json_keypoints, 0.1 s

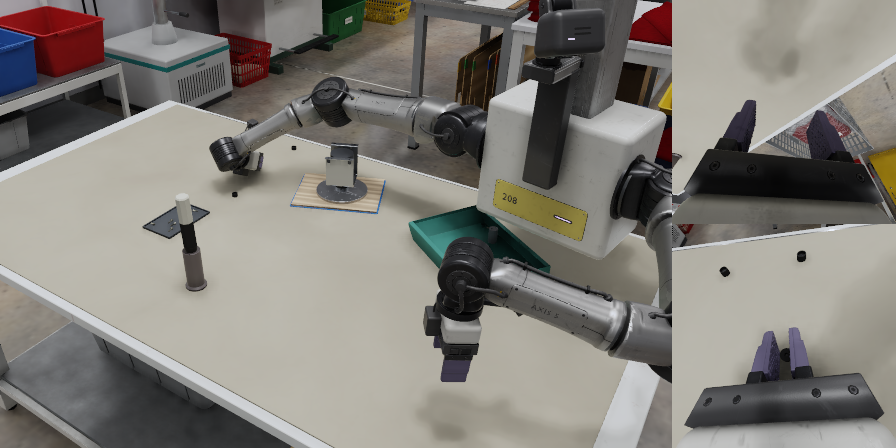R 143 -861 26, -80 -30 -52, -35 94 0, 16. L 551 109 166, 3 -3 -100, 71 71 0, 64. Base. Camera 1224 510 899, -61 -59 -53, -69 72 -1
{"right": {"points": [239.7, -825.8, 88.1, 149.6, -878.0, 25.9, 137.3, -844.7, 25.9]}, "left": {"points": [547.1, 113.4, 285.7, 580.4, 138.9, 165.7, 521.2, 79.5, 165.9]}, "base": [0.0, 0.0, 0.000]}

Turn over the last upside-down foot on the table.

{"right": {"points": [227.8, -830.1, 109.8, 146.4, -878.3, 34.0, 134.6, -846.0, 34.0]}, "left": {"points": [547.0, 113.2, 285.7, 580.4, 138.7, 165.7, 521.1, 79.2, 165.9]}}
